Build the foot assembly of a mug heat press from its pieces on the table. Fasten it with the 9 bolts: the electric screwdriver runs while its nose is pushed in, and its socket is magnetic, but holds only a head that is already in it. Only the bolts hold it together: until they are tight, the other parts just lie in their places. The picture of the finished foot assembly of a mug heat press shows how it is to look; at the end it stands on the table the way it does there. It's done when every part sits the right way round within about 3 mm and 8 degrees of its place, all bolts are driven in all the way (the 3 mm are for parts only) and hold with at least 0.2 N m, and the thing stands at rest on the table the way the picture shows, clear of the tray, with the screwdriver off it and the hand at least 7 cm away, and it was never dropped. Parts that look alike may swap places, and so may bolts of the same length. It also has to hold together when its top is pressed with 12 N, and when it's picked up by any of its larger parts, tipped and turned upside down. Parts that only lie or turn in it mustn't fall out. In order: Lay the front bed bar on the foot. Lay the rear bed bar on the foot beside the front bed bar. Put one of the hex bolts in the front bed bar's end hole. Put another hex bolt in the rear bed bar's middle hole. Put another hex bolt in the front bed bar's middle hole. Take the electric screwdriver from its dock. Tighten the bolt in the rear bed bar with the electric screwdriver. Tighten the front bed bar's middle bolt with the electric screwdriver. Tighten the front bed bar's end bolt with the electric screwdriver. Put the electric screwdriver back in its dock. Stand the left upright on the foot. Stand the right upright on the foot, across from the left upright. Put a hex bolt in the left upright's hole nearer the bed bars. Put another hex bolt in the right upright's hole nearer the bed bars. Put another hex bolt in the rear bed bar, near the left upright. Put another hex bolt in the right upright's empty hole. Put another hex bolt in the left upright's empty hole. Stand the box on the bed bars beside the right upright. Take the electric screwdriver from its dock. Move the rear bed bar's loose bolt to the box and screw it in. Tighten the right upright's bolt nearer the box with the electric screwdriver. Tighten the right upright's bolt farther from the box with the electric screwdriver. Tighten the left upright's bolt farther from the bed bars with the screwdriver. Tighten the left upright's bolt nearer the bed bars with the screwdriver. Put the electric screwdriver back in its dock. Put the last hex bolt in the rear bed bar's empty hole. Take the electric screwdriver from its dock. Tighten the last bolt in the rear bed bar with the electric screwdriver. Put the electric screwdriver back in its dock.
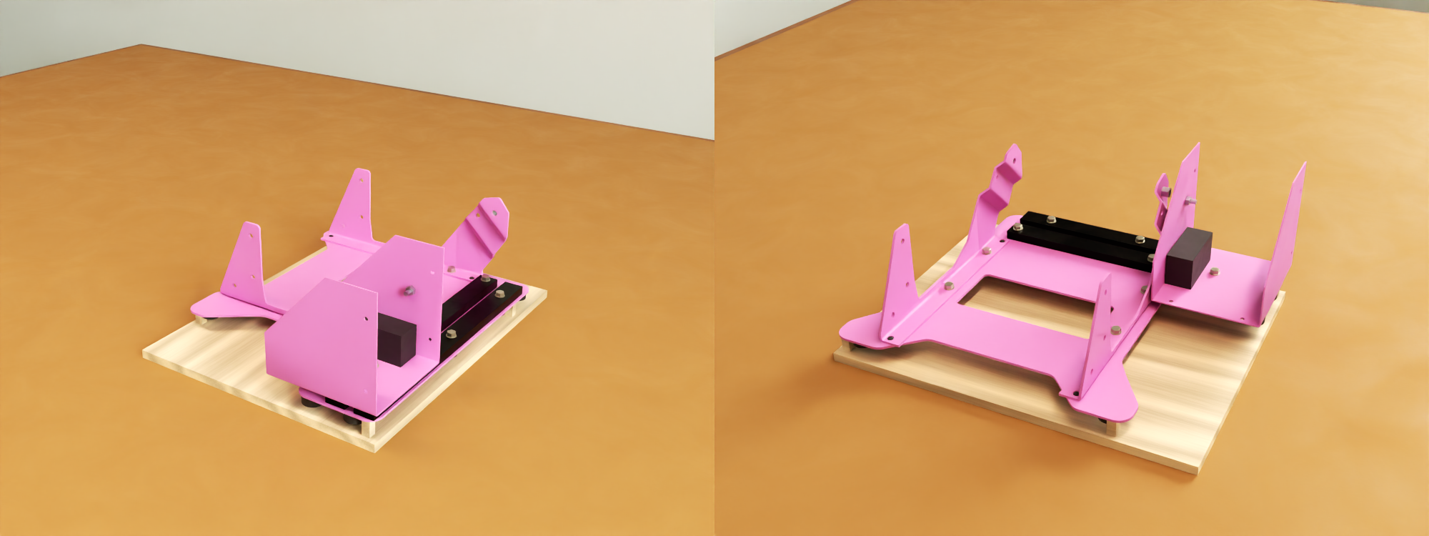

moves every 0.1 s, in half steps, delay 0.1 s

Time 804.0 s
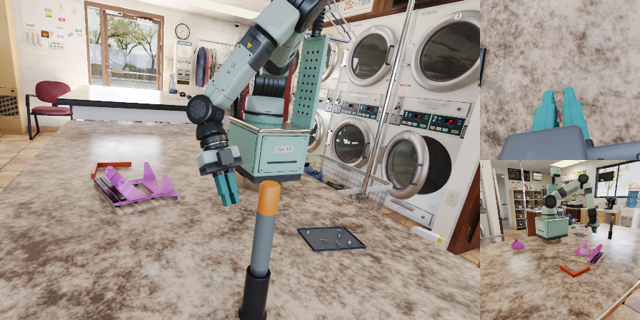C517 R508569393538584462417513445011e533453420

R623514496483460490500e542518496
R622514502485460489500
R622516508485460489500e542522496
R614518517484460487500
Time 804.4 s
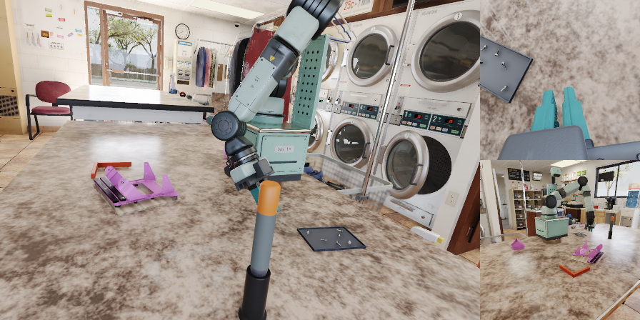C517 R533572392554577467438510422011e542456420

R612518525484460485500e538530495
R608516535486460485500
R611518540486458485500e540532496
R601518542488462485500
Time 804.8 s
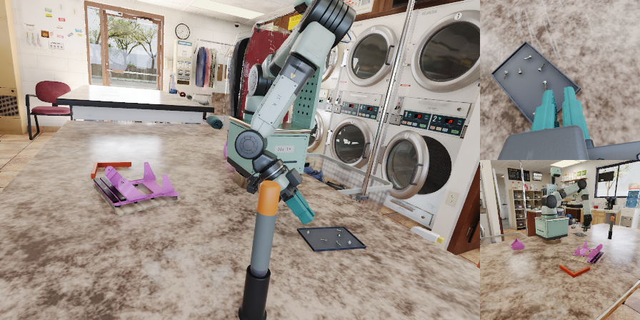C517 R557576397569568477463506407011e549462419

R586520540490468486500e534536497
R560524532493476489500
R534524522495486495500
R513516511497494497500
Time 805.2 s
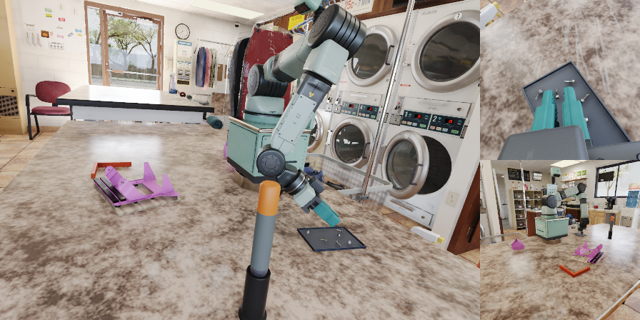C517 R575580405579560490487501401011e556469418

hold
hold
hold
hold
hold
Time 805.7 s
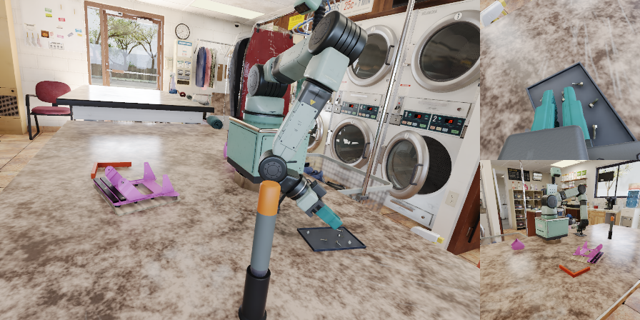C517 R576582407581559491489500401011e557471417

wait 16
R506506499
R514518497500498500500
R516524496
R514522499
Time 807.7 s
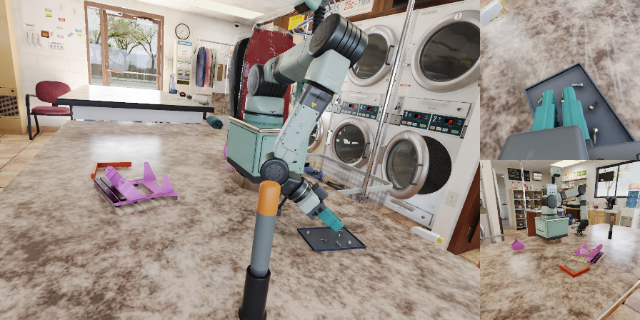C517 R578585406581559492490500400011e557473417

R508514500
R504510501
R502506500
hold
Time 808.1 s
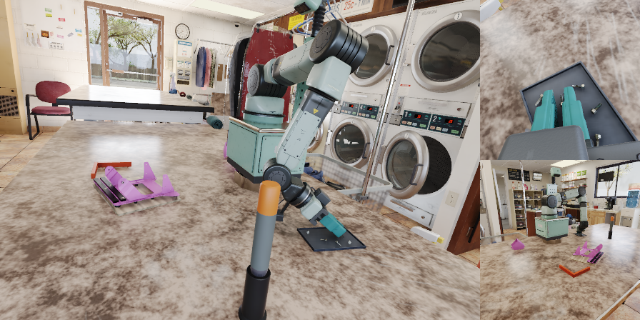C517 R580587406581558492490500400011e558476417

R500502500
hold
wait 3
R502500500
R506502499
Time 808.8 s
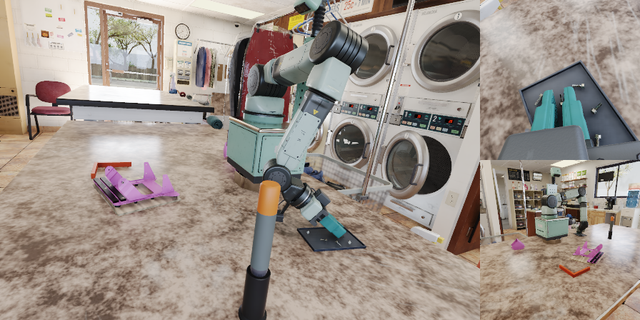C517 R580588406581559492490500400011e558476416

R508504498
R506504499
R504504499
R502502500
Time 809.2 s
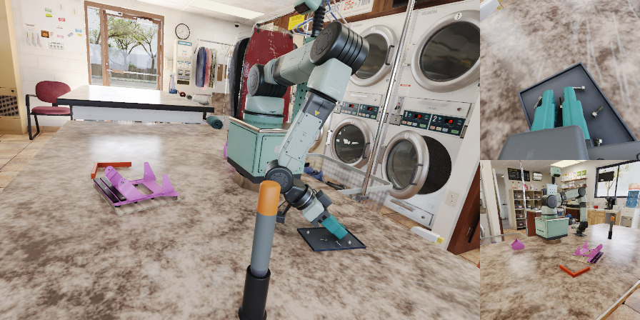C517 R581588406581559492490500400011e558477417

R500502500500500500489
hold
hold
hold
hold
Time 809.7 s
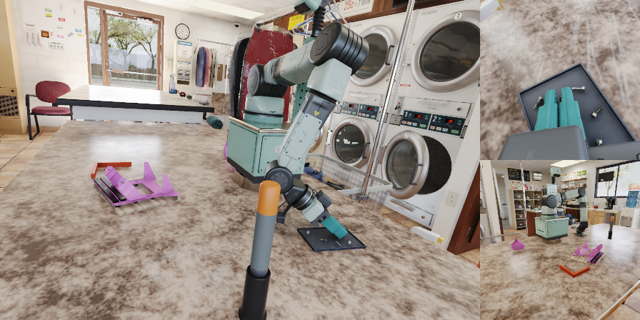C517 R581588406581558492490500400006e558477416

hold
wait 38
R500498500500500502500
R500484498e511482510
R495468497498498507500
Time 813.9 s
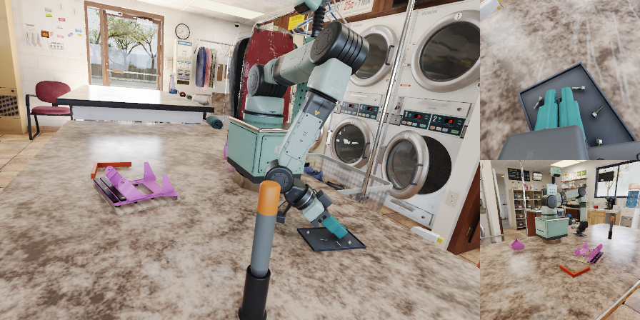C517 R581588406580559492490500400006e558476417

R480468493490494517500
R461476485485492529500
R445486477481486540500
R433492472479482547500e537458534
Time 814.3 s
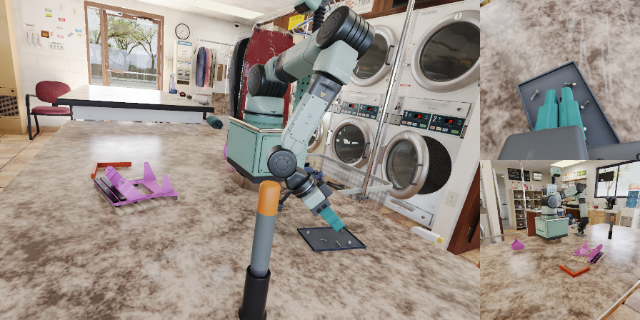C517 R575582404572569490495491400006e561468420

R428492475477478549500
R422492478479474549500
R416490478483470548500e529482526
R412490479487466545500
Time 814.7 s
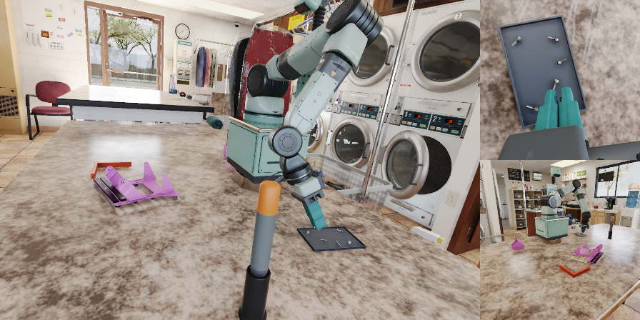C517 R560581398546588488518478404006e568460427

R405488485490462542500e517498512
R397486491493458539500
R391484494497454536500e499508496
R387484495498452532500
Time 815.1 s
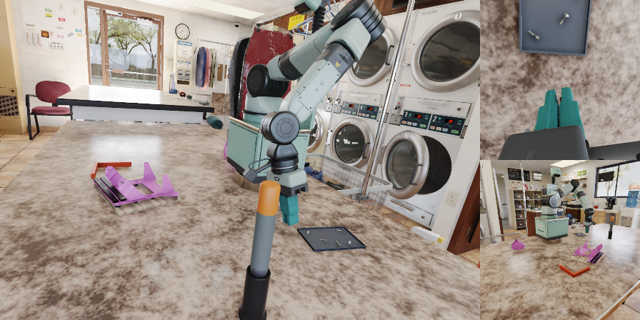C517 R540578395522597492550481415006e571459429

R386482498498452525500
R384478498499452519500e461506477
R387478502500452515500
R392480507499452511500
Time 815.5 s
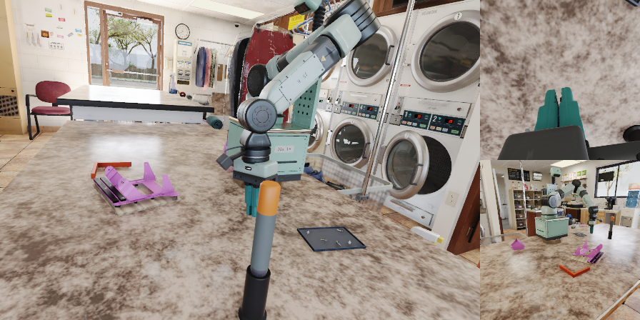C517 R516573395508600495578491438006e566460426

R398480511498452507500
R397478516497452503500e429492479
R399480524494452501500
R396480530492454500500
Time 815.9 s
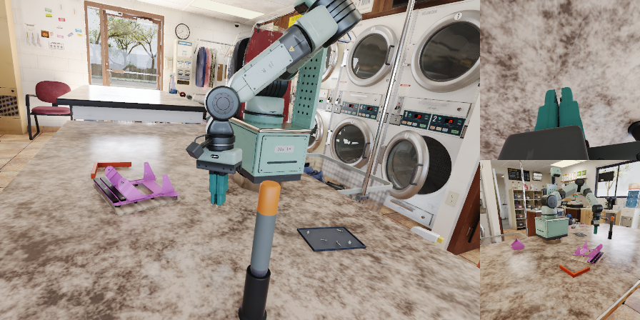C517 R495569397506600496595493468006e553459421

R395476533489454499500
R397474534489454499500
R403478539487454497500e402486504
R406480544487456497500
